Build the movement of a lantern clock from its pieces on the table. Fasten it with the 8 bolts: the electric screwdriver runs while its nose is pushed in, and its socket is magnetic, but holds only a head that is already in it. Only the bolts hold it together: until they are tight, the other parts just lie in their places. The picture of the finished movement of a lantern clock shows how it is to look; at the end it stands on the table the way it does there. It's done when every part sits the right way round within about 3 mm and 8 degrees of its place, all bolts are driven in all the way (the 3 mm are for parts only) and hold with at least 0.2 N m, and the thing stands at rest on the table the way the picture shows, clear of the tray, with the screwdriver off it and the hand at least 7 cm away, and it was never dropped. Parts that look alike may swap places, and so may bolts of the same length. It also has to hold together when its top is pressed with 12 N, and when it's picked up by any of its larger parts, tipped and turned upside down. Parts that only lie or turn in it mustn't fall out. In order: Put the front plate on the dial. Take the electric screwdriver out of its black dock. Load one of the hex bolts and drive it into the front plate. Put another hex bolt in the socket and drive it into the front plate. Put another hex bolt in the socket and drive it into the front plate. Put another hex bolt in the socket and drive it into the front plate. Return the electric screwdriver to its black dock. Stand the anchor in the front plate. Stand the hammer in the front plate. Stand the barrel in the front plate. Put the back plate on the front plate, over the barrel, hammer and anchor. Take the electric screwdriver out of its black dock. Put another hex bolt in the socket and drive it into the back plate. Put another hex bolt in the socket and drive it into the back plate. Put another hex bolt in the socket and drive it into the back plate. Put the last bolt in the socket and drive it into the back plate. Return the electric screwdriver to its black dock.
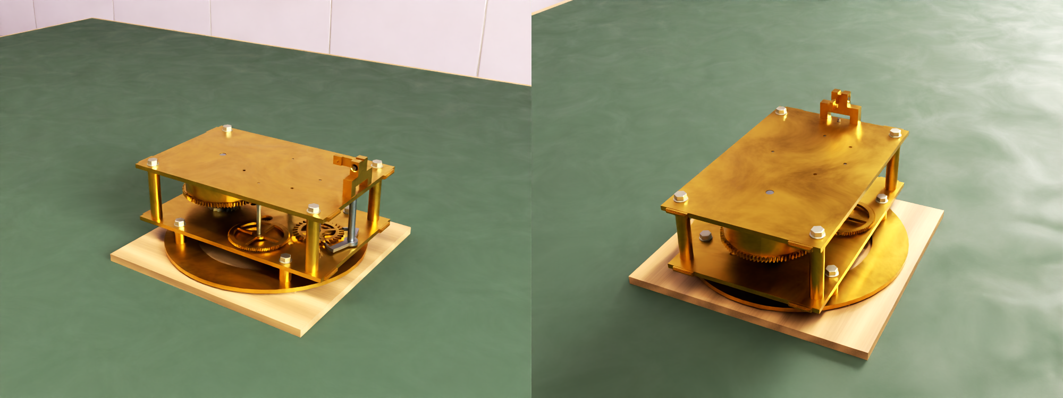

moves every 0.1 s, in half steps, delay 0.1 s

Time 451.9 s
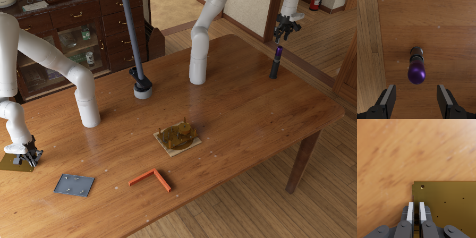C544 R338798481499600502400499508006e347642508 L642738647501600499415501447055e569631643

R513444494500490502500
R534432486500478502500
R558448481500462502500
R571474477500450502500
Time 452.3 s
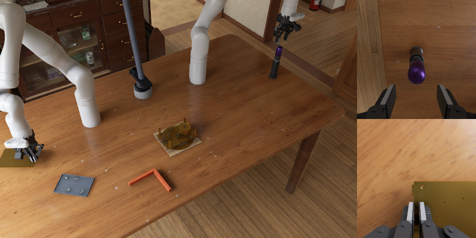C544 R344786479499600500400499493006e354636516 L642738647501600499415501447055e569631643

R581492475502446502500
R581490473500446502500
R583486477500446502500
R584486479500446502500
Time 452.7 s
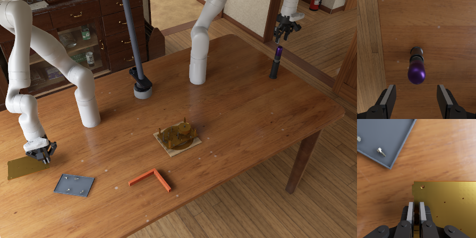C544 R361785473499600501411500454006e359635513 L642738647501600499415501447055e569631643

R582488479500446502500
R582490483500444502500
R586492490498444500500
R588492494498446500500
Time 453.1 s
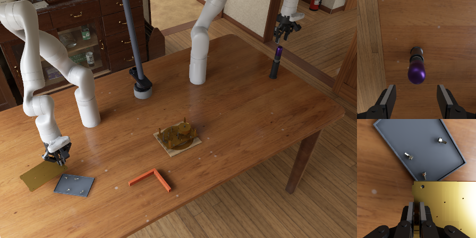C544 R378783469499600500437500422006e365635510 L642738647501600499415501447055e569631643

R589490502498446502500
R590488508498446502500e524500488
R592488516498446500500
R595488521498446500500
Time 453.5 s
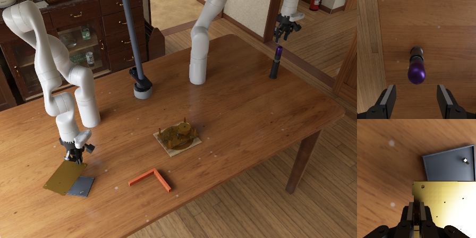C544 R398781470499600500473500404006e369635506 L642738647501600499415501447055e569631643

R596488529498446500500
R597488535496446499500
R596490542496446499500
R596490545496448499500
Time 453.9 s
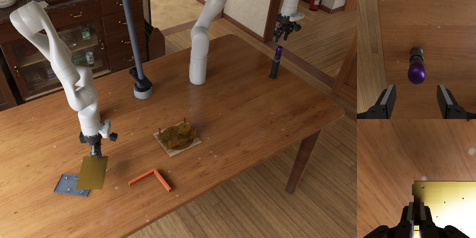C544 R418780477500600499513499401006e378635504 L642738647501600499415501447055e569631643

R595488550498450498500
R595488550498448498500
R594488546498446498500
R592490544498446498500
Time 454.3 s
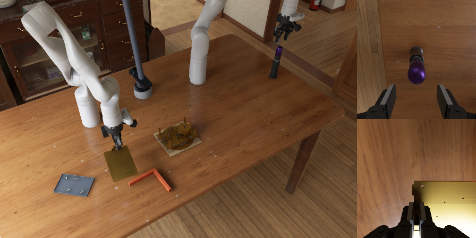C544 R439778487501600499550499413006e388636500 L642738647501600499415501447055e569631643

R588490543498446498500
R584490545498446498500
R580490544495446497500
R576490547495446497500
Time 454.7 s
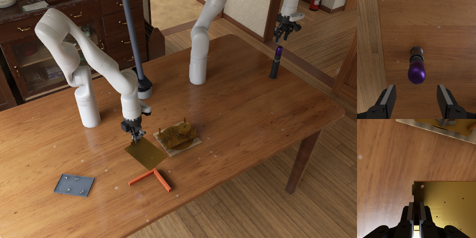C544 R457776496502600499580498440006e399640495 L642738647501600499415501447055e569631643

R574490545495446497500
R573490541497446496500
R569492540497446496500
R565490538497446496500
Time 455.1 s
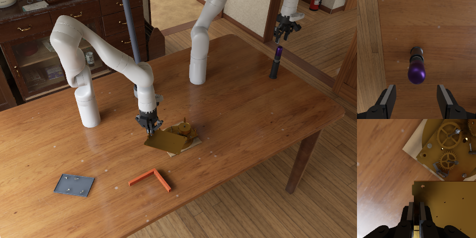C544 R473775506503600500597497476006e410645491 L642738647501600499415501447055e569631643

R565490538495444497500
R563490539497446496500
R561490539497446496500e551536480
R561490539497446496500
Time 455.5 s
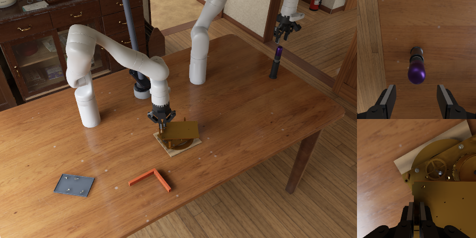C544 R486774514504600500598496517006e422651487 L642738647501600499415501447055e569631643

R559490539497446496500
R555492538497450496500
R541500528499462496500
R529508520499476496500
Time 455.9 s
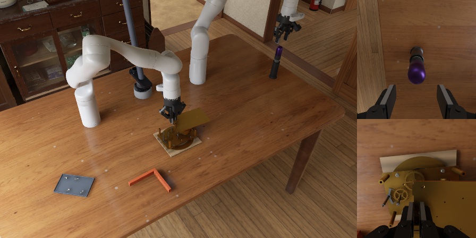C544 R498773522504600500586497551006e433658486 L642738647501600499415501447055e569631643

R514508510499488496500
R507500505501496496500
hold
R500498498503500495500
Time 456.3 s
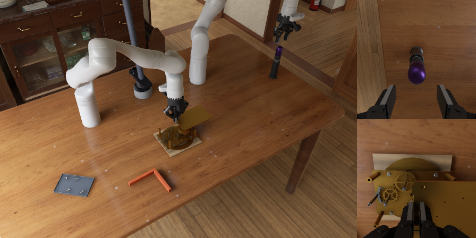C544 R500774523504600500583496555006e435659486 L642738647501600499415501447055e569631643

R500498500
hold
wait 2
R500496500502500498500
hold
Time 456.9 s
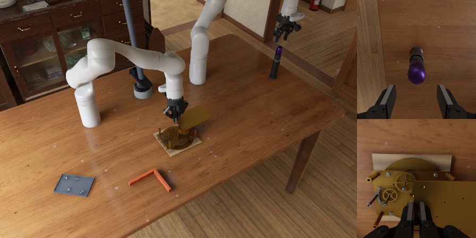C544 R499774523505600501583495555006e434659485 L642738647501600499415501447055e569631643

hold
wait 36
R493498495
R482498487
R468500479
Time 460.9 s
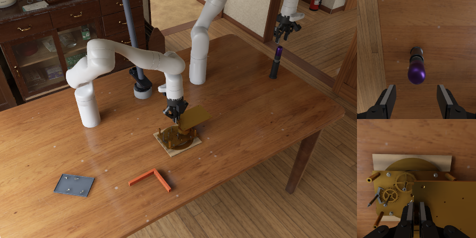C544 R498775523505600501583495555006e433659485 L642738647501600499415501447055e569631643

R459502474
R455502473500502498500
R455502471500502500500
R457502474
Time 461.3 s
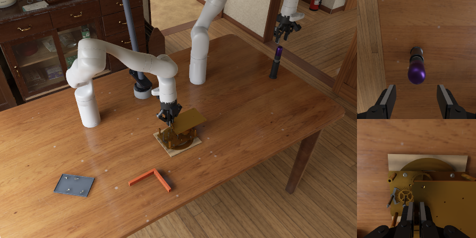C544 R490775517505600501584496555006e424657482 L642738647501600499415501447055e569631643

R459502474
R469506481500500498500
R480516489
R493518497
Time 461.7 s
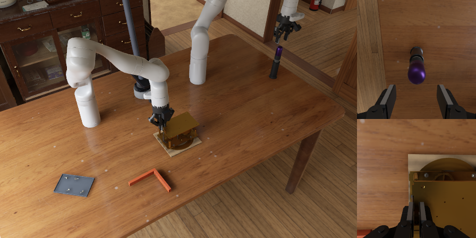C544 R482777512504600501584496555006e419656480 L642738647501600499415501447055e569631643

R498508500
hold
hold
hold
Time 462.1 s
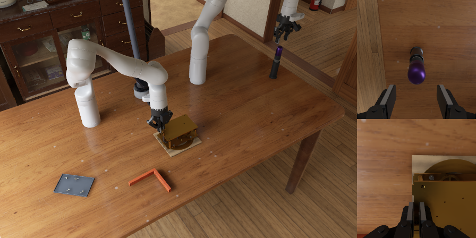C544 R482779512504600500584497555006e419657480 L642738647501600499415501447055e569631643

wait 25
R502498500
R502500500
R502502500
R500502500
R500502500
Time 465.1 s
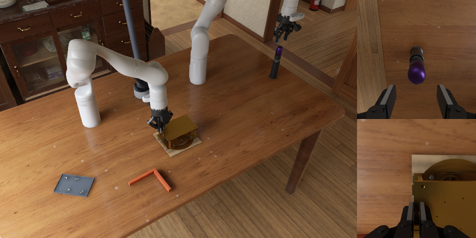C544 R482780512504600500584497555006e420657480 L642738647501600499415501447055e569631643

hold
R502500500
hold
R502498498
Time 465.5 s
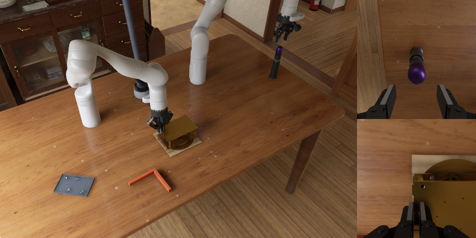C544 R482781512504600500584497555006e420658479 L642738647501600499415501447055e569631643

hold
R502498498
hold
R500498498
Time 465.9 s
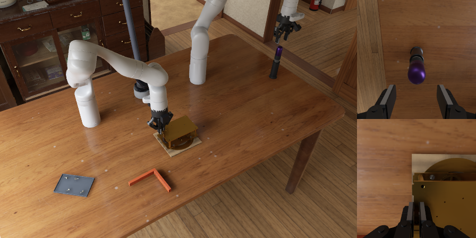C544 R482781512504600500584497555006e420658479 L642738647501600499415501447055e569631643

R500500498
hold
hold
hold
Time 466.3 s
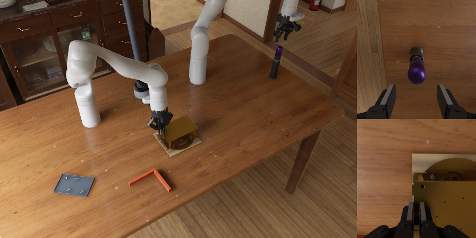C544 R482781512504600501583496555006e420658479 L642738647501600499415501447055e569631643

hold
R500500500
hold
R500502500
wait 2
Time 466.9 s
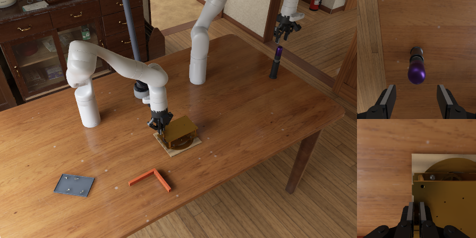C544 R482781512504600501584496555006e420658479 L642738647501600499415501447055e569631643

hold
hold
hold
hold
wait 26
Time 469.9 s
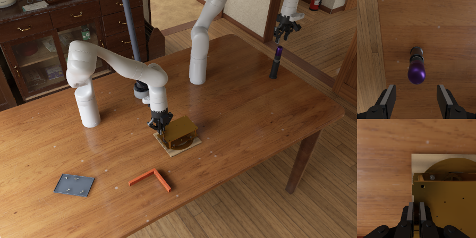C544 R482782512504600500584496555006e420658479 L642738647501600499415501447055e569631643

R500502500500500500514
R500502500500500500508
hold
hold
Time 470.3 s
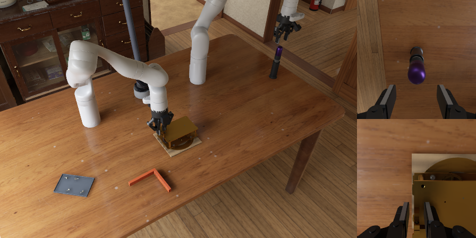C544 R482782512504600500584496555013e420658479 L642738647501600499415501447055e569631643

hold
hold
R500498500
R500486500
R502470500
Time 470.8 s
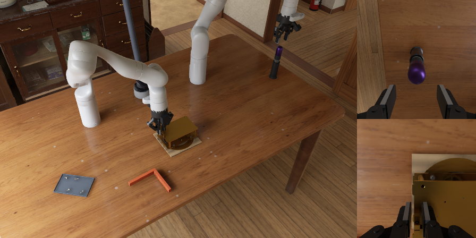C544 R482781512504600501584496555014e420657479 L642738647501600499415501447055e569631643

R509460503
R515462506
R535476515498500502500
R550494524499500504500
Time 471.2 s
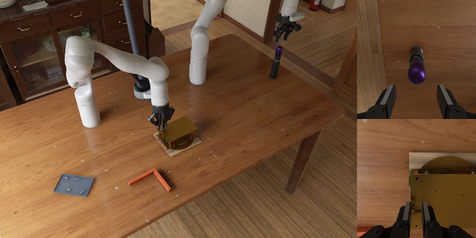C544 R485773513504600500584497555014e420655482 L642738647501600499415501447055e569631643

R551504526
R540502520498500502500
R522500513
hold
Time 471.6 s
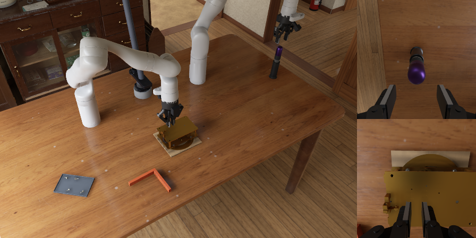C544 R494774517502600499584499555014e430657485 L642738647501600499415501447055e569631642

R500502500
hold
R500500500
hold
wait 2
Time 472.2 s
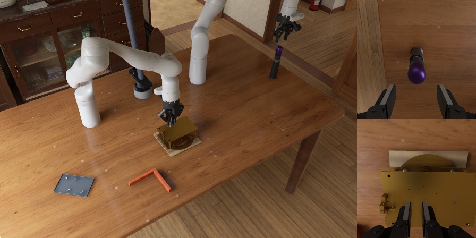C544 R494774517502600499584499555014e430657485 L642738647501600499415501447055e569631643

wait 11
R500512500
R500526500
R498536500502500502500
R500534500
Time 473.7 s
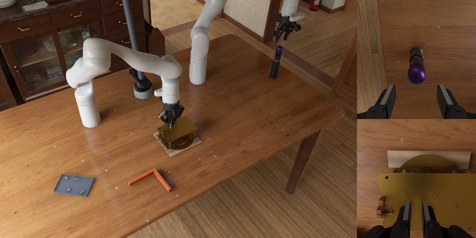C544 R494778517502600500584499555014e432660484 L642738647501600499415501447055e569631643

R500530500
R502520500
R506512497
R514512496
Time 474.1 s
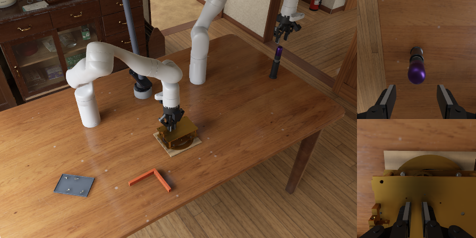C544 R494782517501600500584499555014e434661483 L642738647501600499415501447055e569631643

R515512494
R509512494
R492512499e497506492
R475512506
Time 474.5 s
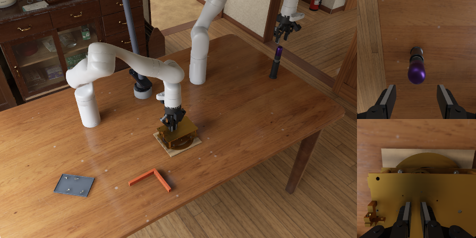C544 R495782517502600500584499555013e434662483 L642738647501600499415501447055e569631643

R471512507
hold
R502512500
R517510493
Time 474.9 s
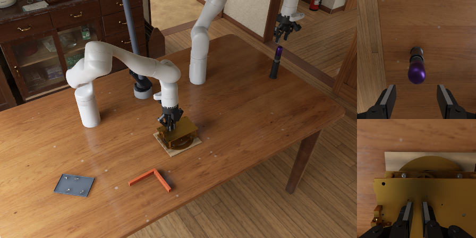C544 R493782518502600500584498555013e433661483 L642738647501600499415501447055e569631643

R521510491
hold
R492512501
R475512506
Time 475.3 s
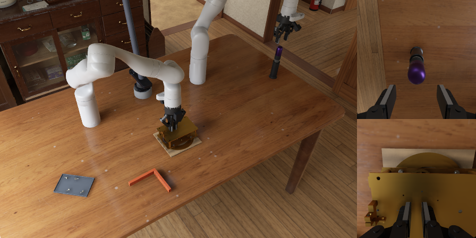C544 R495782517502600500584499555014e434662483 L642738647501600499415501447055e569631643

R471512509
hold
R486504504
R486494504
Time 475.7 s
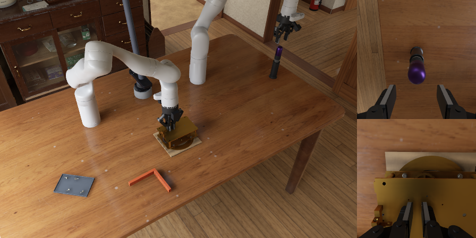C544 R492782518502600500584498555013e432660483 L642738647501600499415501447055e569631643

R473492506
R459494509
R455502507
R466506505
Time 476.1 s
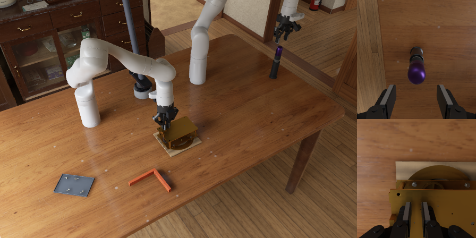C544 R485781519502600500584499555014e428657484 L642738647501600499415501447055e569631643

R482510503
R492514503
hold
hold
hold
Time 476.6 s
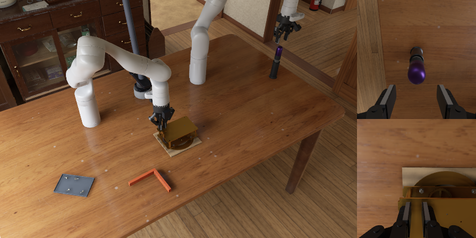C544 R483782520502600500584499555014e427656484 L642738647501600499415501447055e569631643

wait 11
R496502501
R496492503
R498478502e488494500
R504466499
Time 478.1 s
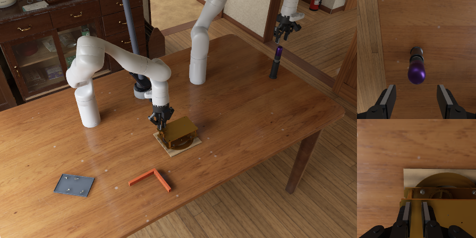C544 R482780520502600500584499555014e425656484 L642738647501600499415501447055e569631643

R502468498
R500472500
R498484500
hold
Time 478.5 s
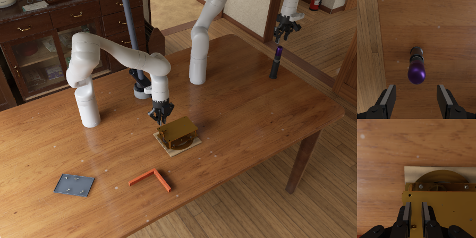C544 R482774520502600500584499555014e422653485 L642738647501600499415501447055e569631643

hold
R500500500
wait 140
R500498500
R500484498 L500512498
R495468493500504500500 L500528498500500500497
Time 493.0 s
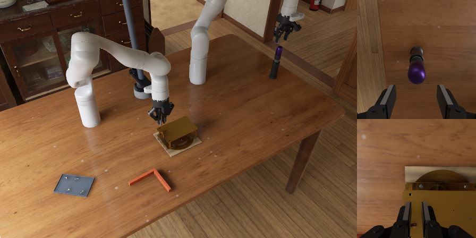C544 R482773520501600500584499555014e421653485 L642739647501600499415501447055e569631643

R475470468500522500500 L498546498
R452484439500542500503 L498552498500500500493
R437496421500552500503 L498554500
R430498418500556500503 L500548500
